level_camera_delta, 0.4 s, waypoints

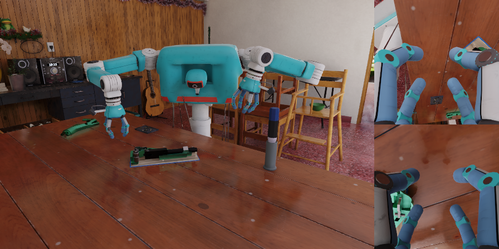R -307 361 1043, 2 100 1, 38 -2 93, 56, tips 0 -35 123, 35 0 124, 0 34 123, -35 0 123. L 219 257 1023, -28 96 6, 8 9 -99, 45, tips 0 29 124, 30 0 123, 0 -30 123, -29 0 123. Base. Camera 1216, -1 30 95, 100 2 0

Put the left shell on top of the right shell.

R435498562500482500515t500493500i508500500m500508500r493500500 L500500500500500500501t500499500i500500500m500500500r500500500 B500500500
